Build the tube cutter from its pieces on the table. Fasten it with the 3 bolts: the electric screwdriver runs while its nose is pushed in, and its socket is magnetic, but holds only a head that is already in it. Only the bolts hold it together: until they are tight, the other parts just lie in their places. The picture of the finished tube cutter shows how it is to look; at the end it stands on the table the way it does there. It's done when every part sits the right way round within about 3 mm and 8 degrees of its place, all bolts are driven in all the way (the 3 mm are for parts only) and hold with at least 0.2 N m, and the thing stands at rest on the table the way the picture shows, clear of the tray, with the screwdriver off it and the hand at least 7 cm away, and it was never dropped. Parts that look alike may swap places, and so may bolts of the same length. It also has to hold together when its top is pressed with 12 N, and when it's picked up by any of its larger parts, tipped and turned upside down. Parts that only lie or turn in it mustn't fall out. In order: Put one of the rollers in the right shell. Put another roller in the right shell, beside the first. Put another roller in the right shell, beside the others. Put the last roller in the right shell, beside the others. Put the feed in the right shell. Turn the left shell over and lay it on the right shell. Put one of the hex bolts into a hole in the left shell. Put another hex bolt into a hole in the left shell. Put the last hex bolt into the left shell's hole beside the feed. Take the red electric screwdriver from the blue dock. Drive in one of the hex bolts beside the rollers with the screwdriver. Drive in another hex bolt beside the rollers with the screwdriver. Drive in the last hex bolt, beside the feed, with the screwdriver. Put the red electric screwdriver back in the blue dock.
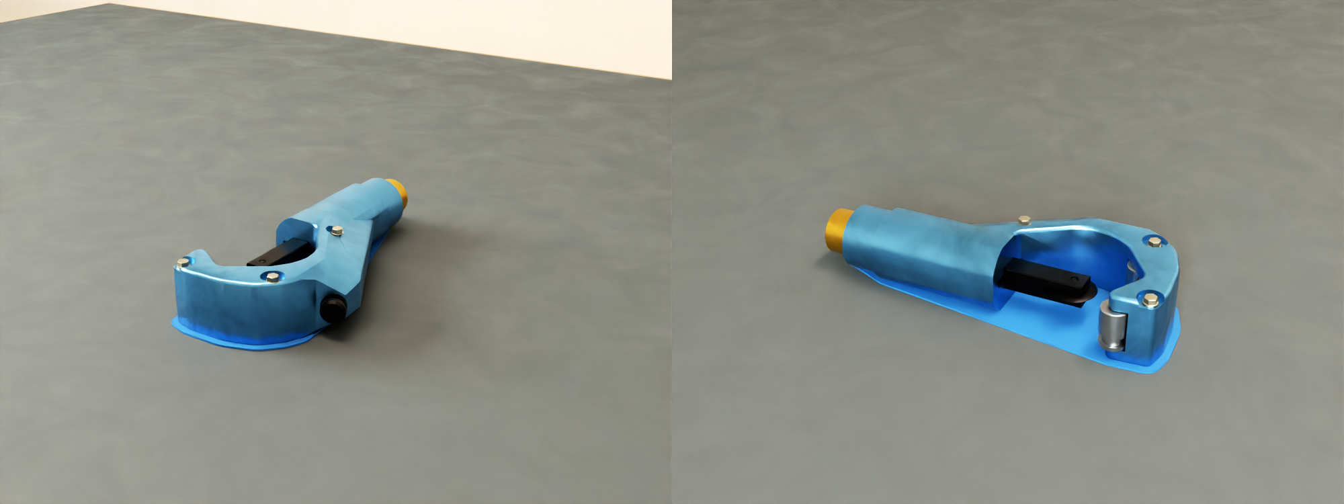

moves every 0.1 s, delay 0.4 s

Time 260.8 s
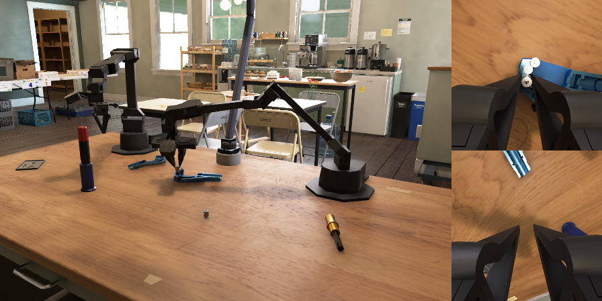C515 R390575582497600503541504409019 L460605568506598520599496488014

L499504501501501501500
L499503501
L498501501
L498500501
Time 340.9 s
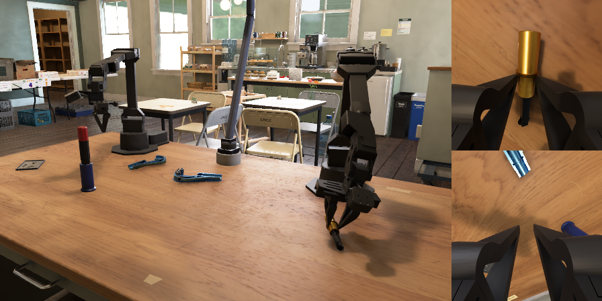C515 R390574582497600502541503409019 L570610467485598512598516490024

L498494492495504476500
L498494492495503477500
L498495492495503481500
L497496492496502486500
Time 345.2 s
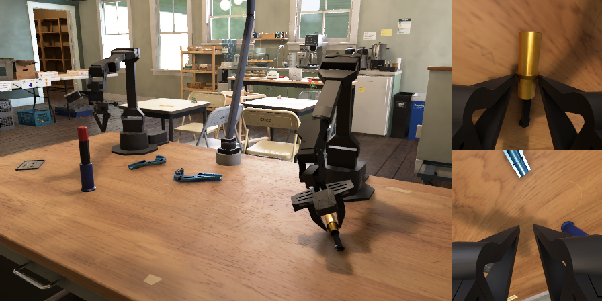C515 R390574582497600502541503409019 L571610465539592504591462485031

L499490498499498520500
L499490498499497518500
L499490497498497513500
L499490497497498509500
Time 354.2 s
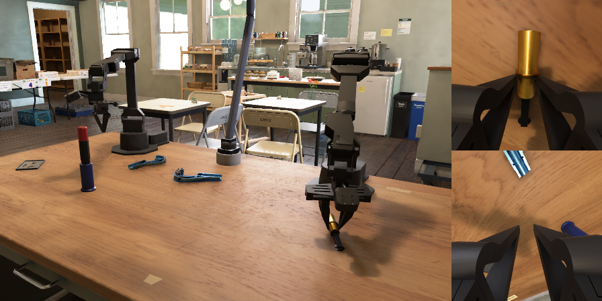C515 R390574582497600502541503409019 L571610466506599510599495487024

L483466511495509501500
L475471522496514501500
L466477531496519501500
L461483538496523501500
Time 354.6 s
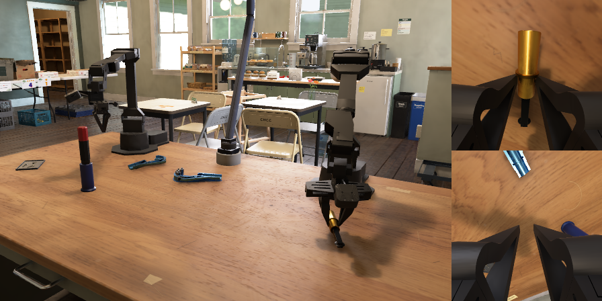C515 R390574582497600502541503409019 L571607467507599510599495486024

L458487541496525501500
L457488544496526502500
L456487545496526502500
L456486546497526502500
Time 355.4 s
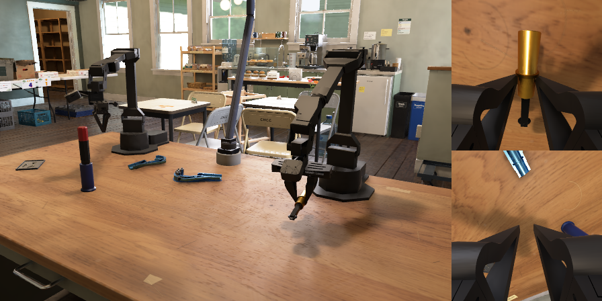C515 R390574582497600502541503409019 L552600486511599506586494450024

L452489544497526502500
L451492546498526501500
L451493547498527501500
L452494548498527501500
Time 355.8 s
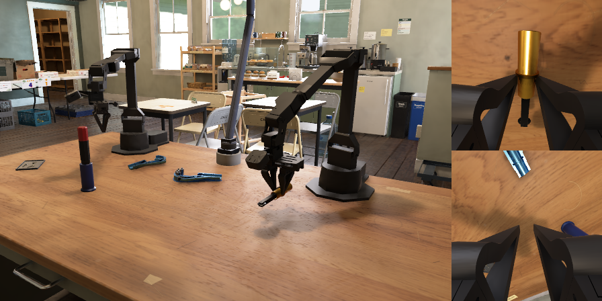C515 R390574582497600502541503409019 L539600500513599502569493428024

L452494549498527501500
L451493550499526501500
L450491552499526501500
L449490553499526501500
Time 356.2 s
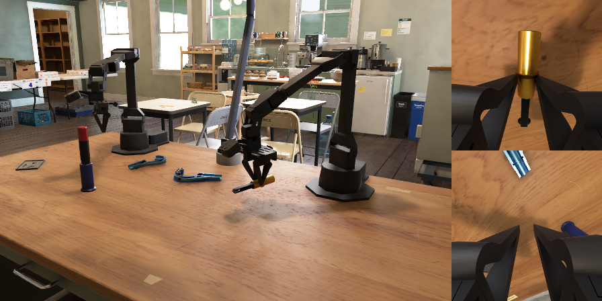C515 R390574582497600502541503409019 L525598514512599497547492412024

L448489553499526501500
L448489552498525501500
L451490551498524501500
L456493548499522502500
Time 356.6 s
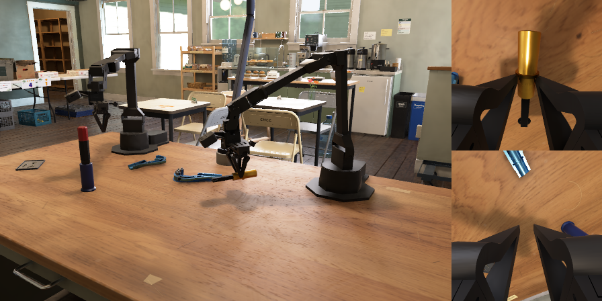C515 R390574582497600502541503409019 L513597527511599493524491403024

L464498541499518502500
L473504532500513502500
L485508521500508502500
L494510512500504501500
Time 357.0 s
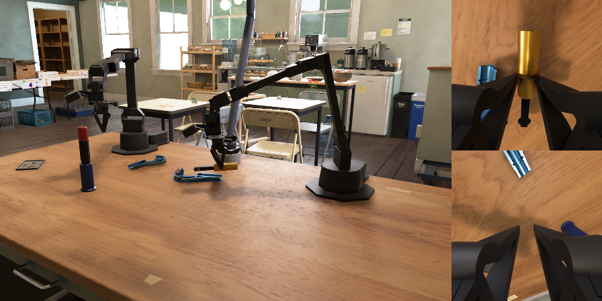C515 R390574582497600502541503409019 L496596545509599489494489401024

L497506507
L498503504
hold
hold
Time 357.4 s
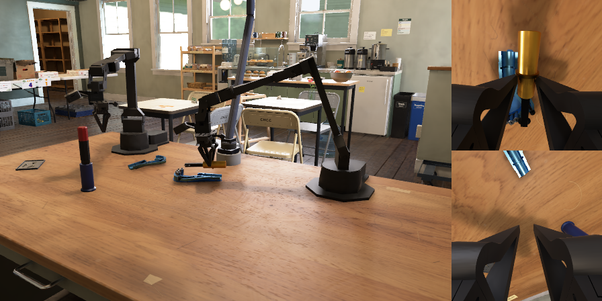C515 R390574582497600502541503409019 L488597555508599487479489403024

hold
hold
hold
hold
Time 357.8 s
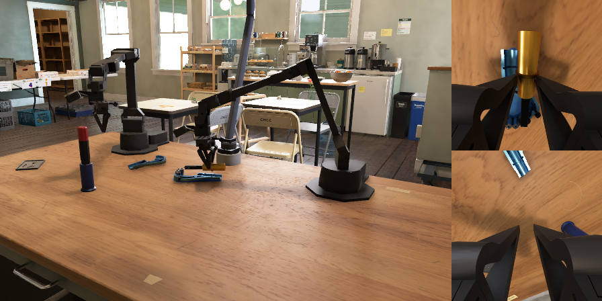C515 R390574582497600502541503409019 L488600557507599487476489403024

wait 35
L498497502
L499498504
L500500506
L501502511
L502504514
L501505514
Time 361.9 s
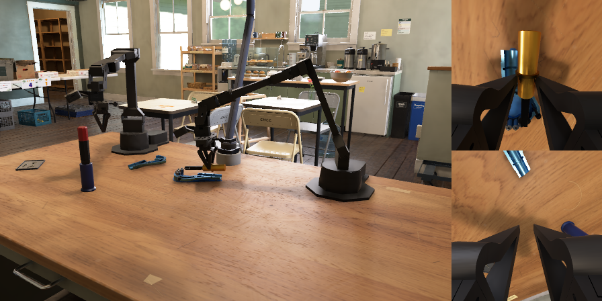C515 R390574582497600502541503409019 L488601557508599487476489403024

L501506513500501502500
L499506509
L498505507
L495502505500500502500
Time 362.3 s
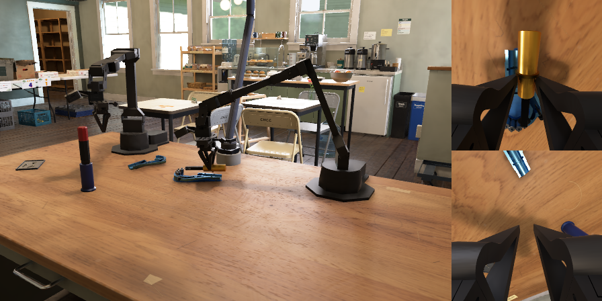C515 R390574582497600502541503409019 L488602559507599487477489403024

L493500504
L492498503501500503500
L491497503
L490496503
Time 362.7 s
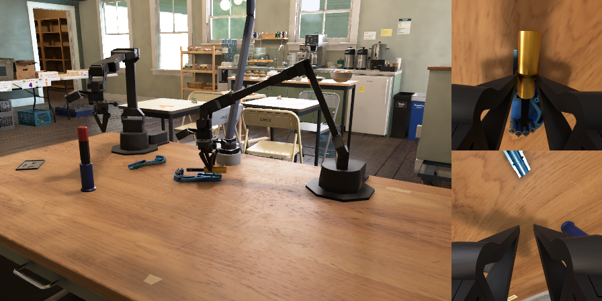C515 R390574582497600502541503409019 L489605563507599487476489404024

L491496502
L491496502
L492496502
L495498502500500502500
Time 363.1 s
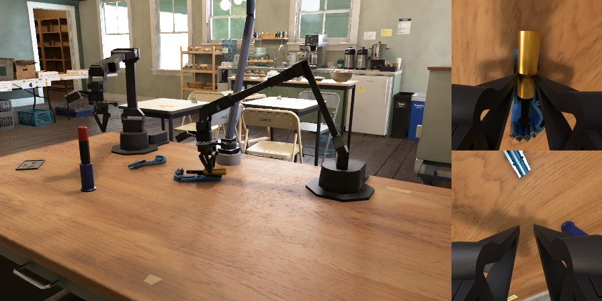C515 R390574582497600502541503409019 L489606563507599486476488404024

L497499502
L498498502500500501500
L498498503
L498498504
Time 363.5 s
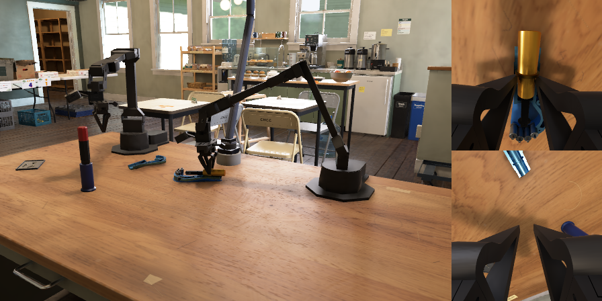C515 R390574582497600502541503409019 L488607563507599487476489404024

L499497505501500501500
L499497506
L499497507
hold
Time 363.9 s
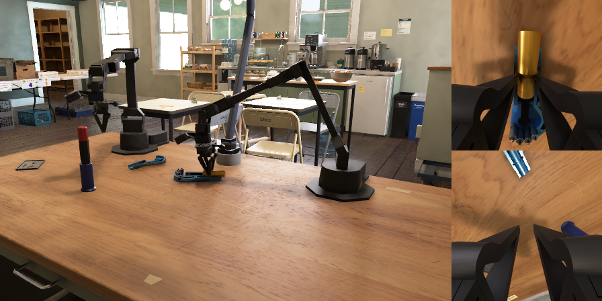C515 R390574582497600502541503409019 L488608563507599486476488404024

L500498507
L500498506
L499498505
L499498504
L499498503
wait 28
L498494502501500502500
L497486501502500504500
L496482500503500505500
L496482500504500506500
L496482500505500506500
L496482500506501507500
L496482501506501507500
L496482501506500507500
L496482501506500507500
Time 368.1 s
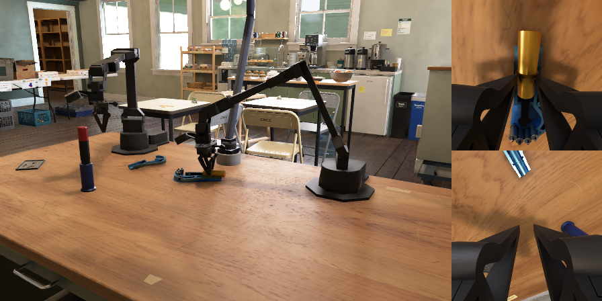C515 R390574582497600502541503409019 L488609563506599488476490403024

hold
hold
hold
L495481501502500505514
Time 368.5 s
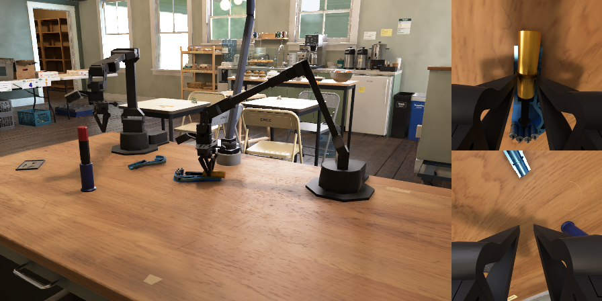C515 R390574582497600502541503409019 L488609563504600493476494403024

L495481501502500505510
hold
hold
hold
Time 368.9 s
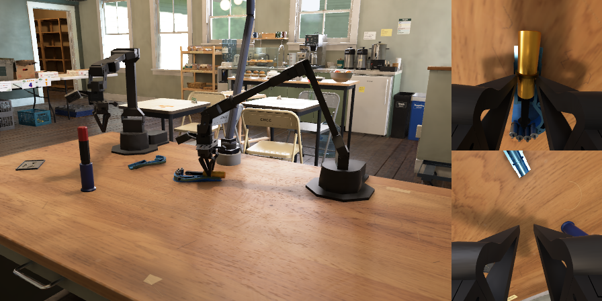C515 R390574582497600502541503409019 L488609563503600495476496403024

hold
hold
hold
hold
hold
hold
hold
hold
hold
hold
hold
L495482500
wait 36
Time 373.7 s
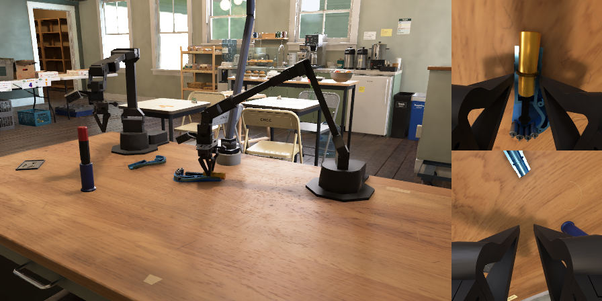C515 R390574582497600502541503409019 L488609564503600496476497403034

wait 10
R500494499497500500504 L494481500
R501493500497499500500 L493479501
R504493502496497500505 L493475501
R510499505496494500500 L493470502
R517505509496490500508 L492463502501500506500
R525513513497485500500 L492457502
R531519517497482500509 L492453502
R535524519497479500500 L493453502
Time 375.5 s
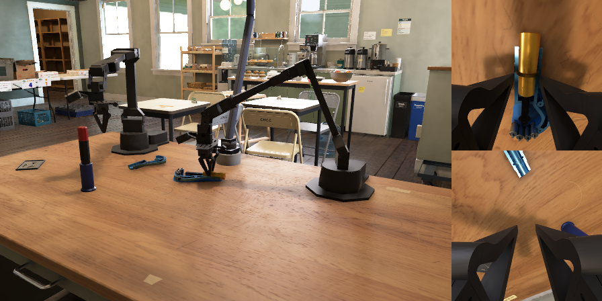C515 R390574582497600502542503409024 L488609563504600496476497403034

R537527520498478500508 L493457502
R538531521499478500500 L494463502501500506500
R536533520501479500505 L494469502
R532528518500482499500
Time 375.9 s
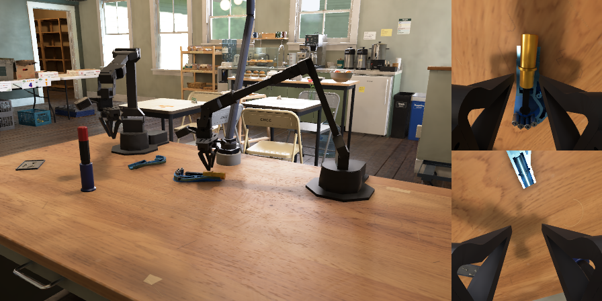C515 R397582586497600502556503417041 L488603564504600496476497403034

R526523515500485499500 L495475502
R518516511500490500500
R512510508500494500500
hold
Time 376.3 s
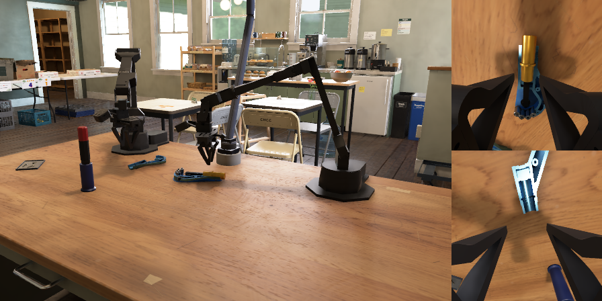C515 R408592593497600502573504432054 L488598564504600496476497403034

R503503502500498500500
hold
hold
hold
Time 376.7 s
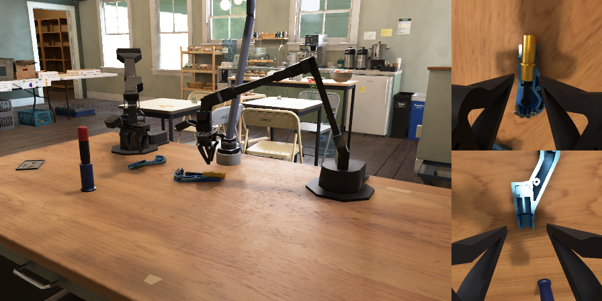C515 R414597596501600500579499439054 L488598564503600496476497403034

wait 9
L495478501
hold
hold
hold
hold
hold
R501500500
hold
hold
hold
hold
hold
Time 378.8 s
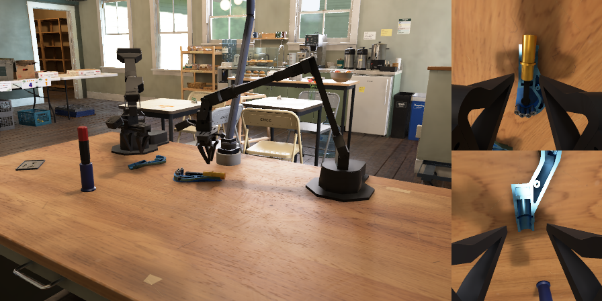C515 R414597597497600502580504441054 L487598564503600496476497403034

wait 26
R501500500
R500503500
R499508500500500500503
R498514501
R498518502500499500500
R498520502500499500495
R498521502
R499519502
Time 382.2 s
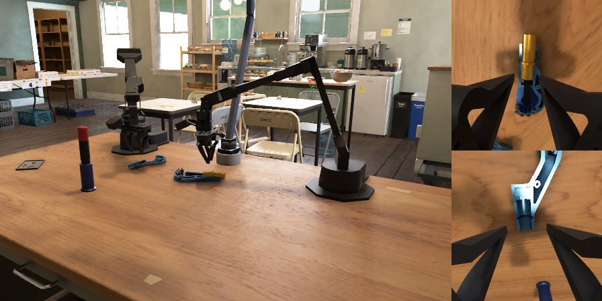C515 R414598597497600502580504441054 L487597564503600496476497403034

R499517502
R499515501
R499514500
R499513500 L496480501
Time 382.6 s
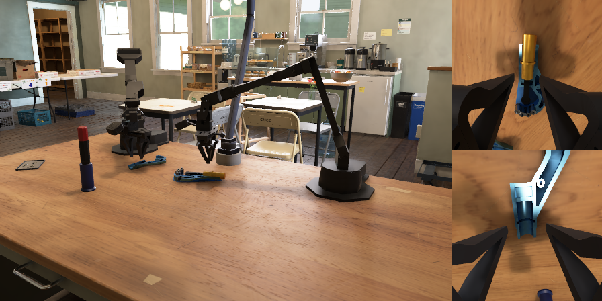C515 R414604597497600503581504441052 L487597564503600496476497403034

R499511501
R499508501
hold
hold
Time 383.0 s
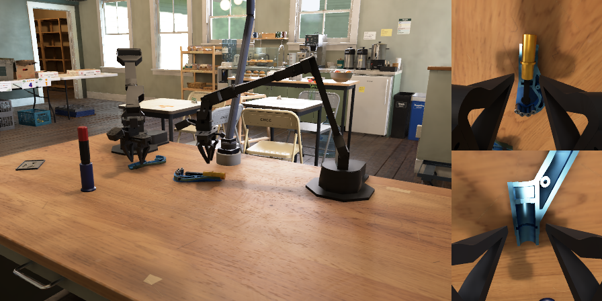C515 R414608598497600503581504442052 L487597564503600496476497403034

hold
R499501500500500500460
R499501500500500500460
R499501500500500500460
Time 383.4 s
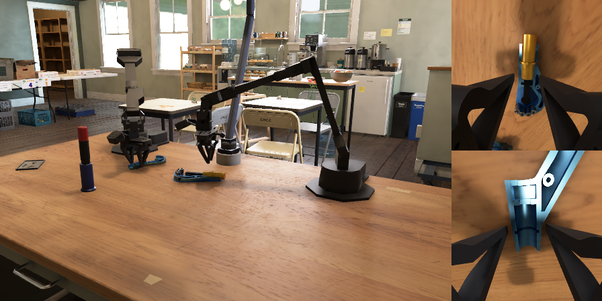C515 R414611598497600503581504442052 L487597564503600496476497403034

R499501500500500500463
hold
hold
hold
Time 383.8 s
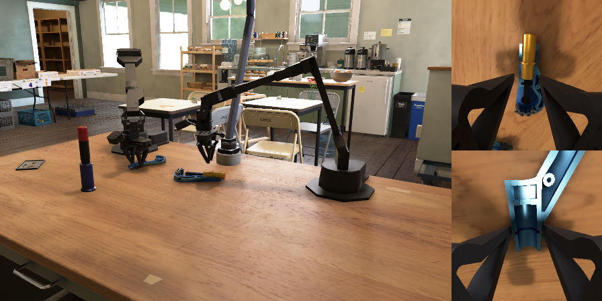C515 R414611598497600503581504442036 L487597564503600496476497403034

hold
hold
hold
hold
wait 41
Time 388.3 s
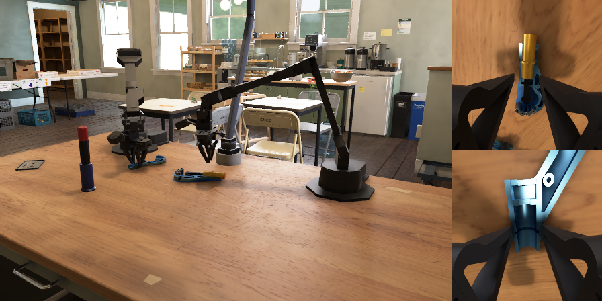C515 R414611598497600503581504442035 L487597564502600496476497403034

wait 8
R499500499499500500500
R500494496498500500500 L496487500501499502500
R501487494496500499500 L496491499502499500500
R501480493 L495490496505496498500
R502474493495500499500 L494489493508493496504
R503467490494499500500 L493487489511490493500
R505463489493498501500 L492484486513487491500
R509460485490495503500 L492481484514486489500
R513459481487493506500 L491480483515485488500
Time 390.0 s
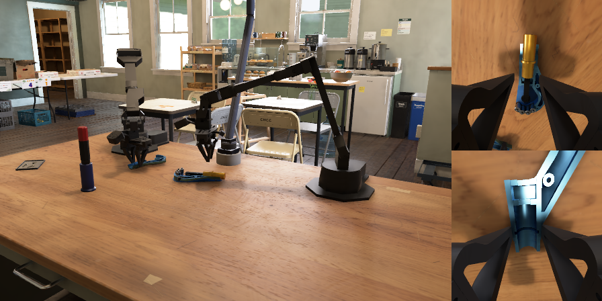C515 R414611598497600503581505442035 L487596563504600498478499402034

R517459476484490508500 L491479484516484488500
R521460473483488510500 L491479484516484488500
R523465471483486511500 L491479484516484489503
R525468471483485512500 L492479484516485489500
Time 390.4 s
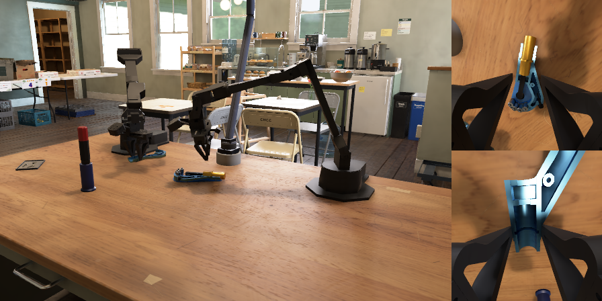C515 R415603596494600500582505444035 L486592559515598513492514401038

R526469471483485513500 L492479483516485489496
R526469471483485513500 L492479483517485489497
R526469472483484513500 L491478483517485489500
R526467472483484513500 L490478483516485489500
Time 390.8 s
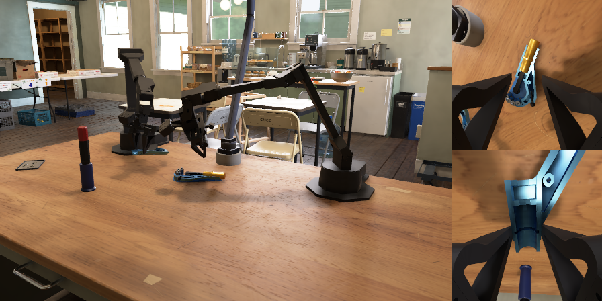C515 R420595590483597485588508453035 L484587555525591532512530405041

R527467471482484512500 L490478483516485488500
R527466471482485512500 L491478483516485489500
R527466472482485512500 L491478483516485489504
R527465473483485512500 L491477482516485489500
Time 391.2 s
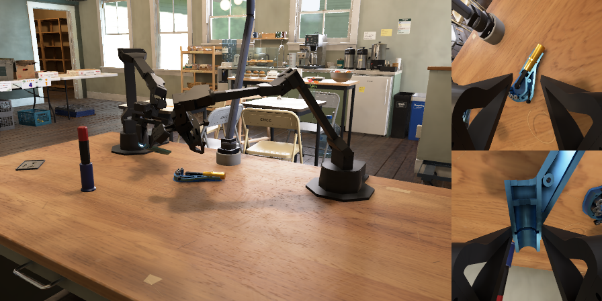C515 R427587582474590465593514466035 L482582550530580552532543415038

R528464473483485512500 L491476482516485489500
R529464473482485512500 L492476481516486490500
R529464473482485512500 L492476481516486490500
R529464474482485512500 L492476481516486490500
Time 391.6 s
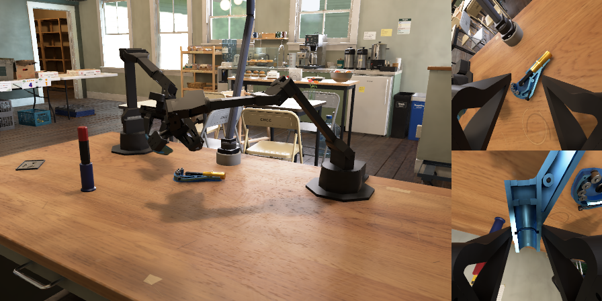C515 R435579574470579446595522479035 L479577545530566569552549430042

R529463474482484513500 L491476481516485490503
R530462474482484513500 L491477482516485490500
R531462474482484512500 L490478482516485490500
R531462475482484512500 L491478482517485490497
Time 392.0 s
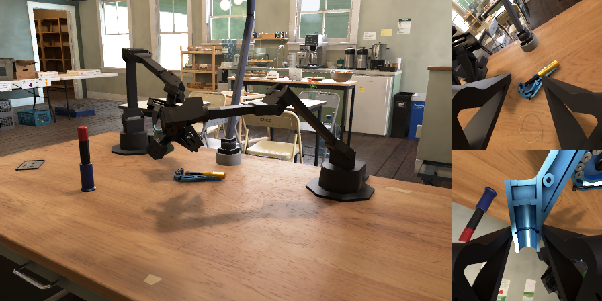C515 R442570567470564429594533489035 L476572540525549583570551449042

R531462475482484512500 L492469483516485491500
R531462475482484513500 L493461485515485493500
R530462475482485513500 L494462487514485493500
R529461475483485512500 L494464490513486494500
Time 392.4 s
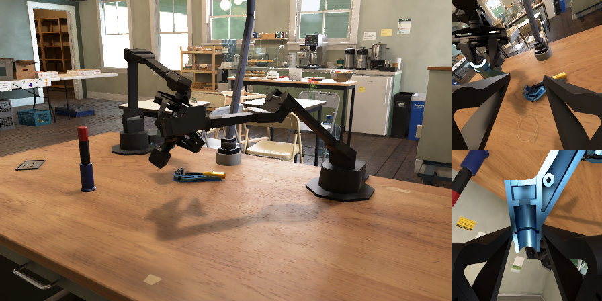C515 R449563561473549417590543497035 L474568535517533593582547468045

R528461476483485512500 L495465497510489497500
R528460476482485512500 L497465506506492500500
R527461476482485513500 L499468516
R527462477483485512500 L500471522501498504500
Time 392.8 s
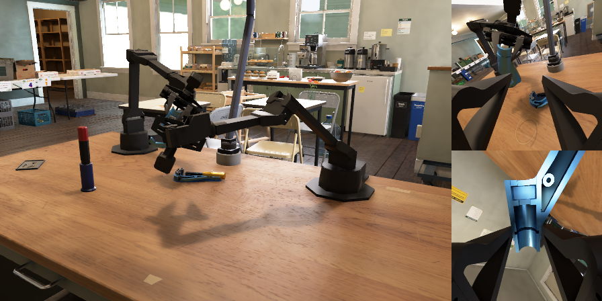C515 R458554553482531407583556502035 L471562530505516599591539489042

R524465480484487511500 L501473526
R520468484486489509500 L502474524
R514474489489492506500 L502474518
R509479492492495504500
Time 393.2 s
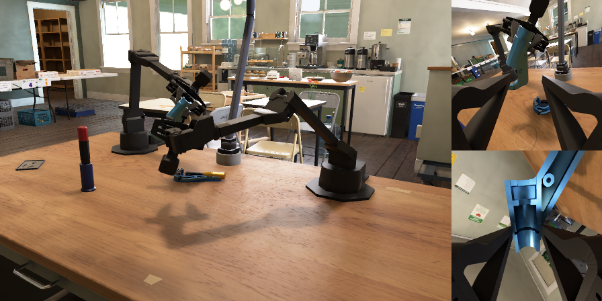C515 R467544546496511401573569505035 L469559530495505600595532503042

L503475507
R502485497
hold
hold
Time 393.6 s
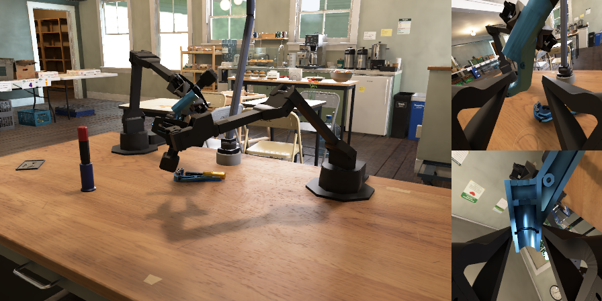C515 R473539541507500400565576505035 L468559536495504600595531503042

hold
hold
hold
hold
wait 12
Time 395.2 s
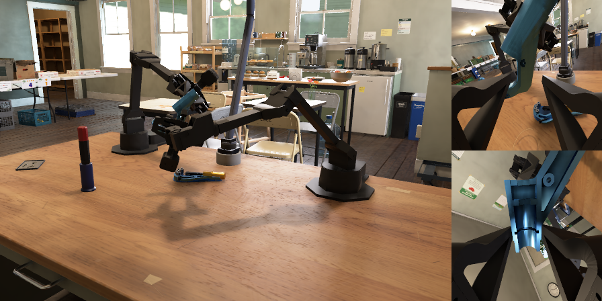C515 R474538540509498400564577504035 L468559537495504600595531503042

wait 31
L504475504
L503475505
L503475507
L502474510
L502474512
L502474514
L503474515
L503474515
L503474515
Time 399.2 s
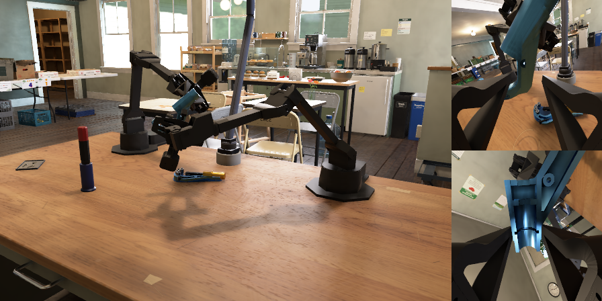C515 R474538540509498400564577504035 L468559538495504600595531503042

L503474513
L503475512
hold
L503475507
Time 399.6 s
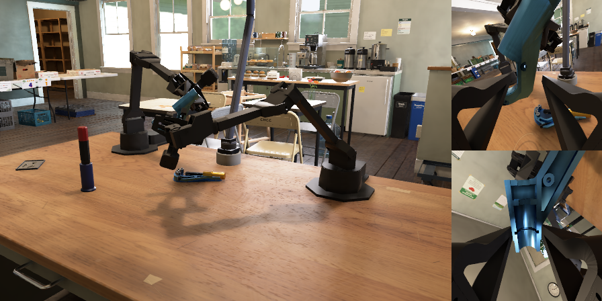C515 R474538540509498400564577504035 L467559541495504600595531503042

hold
L504475504499499506460
L504475504499499506460
L504475503499499506460
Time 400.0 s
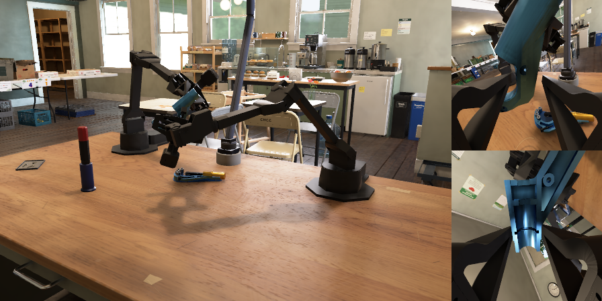C515 R474538540509498400564577504035 L467559544495505600595531503042

hold
hold
hold
hold
